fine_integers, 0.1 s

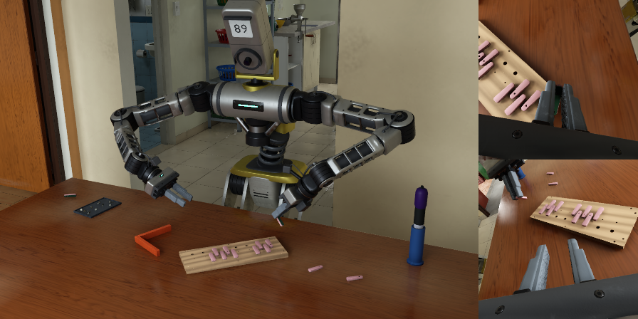R 410 -78 135, 0 89 -46, 99 -7 -14, 27. L 310 199 99, -1 -68 -73, -96 22 -19, 10. Base. Camera 1757 828 829, -84 -44 -33, -46 89 -2
41023,-7791,13544,-16475,-14058,-8568,2719,31032,19884,9911,15275,-20708,8007,1001,0,0,0

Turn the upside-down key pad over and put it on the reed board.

40492,-4936,13669,-14206,-13084,-10394,2718,33510,15192,11607,14764,-18299,9658,733,-5,2,-1
